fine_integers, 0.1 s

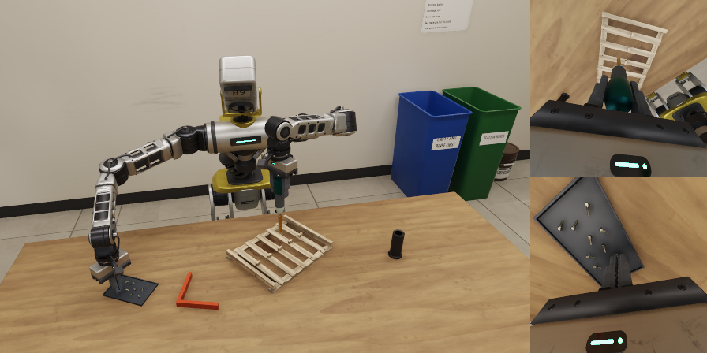R 480 -480 15, 1 -1 -100, 71 -71 1, 2. L 451 67 297, 0 0 -100, -83 -55 0, 37. Base. Camera 1445 -112 931, -86 12 -50, 15 99 -4
47988,-47962,1516,28963,11972,40,184,45083,6665,29733,-27650,14890,82,3697,0,0,0

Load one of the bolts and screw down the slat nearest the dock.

47876,-48050,2516,28970,11974,48,0,44718,2877,29833,-27616,14869,73,2721,-12,1,-5
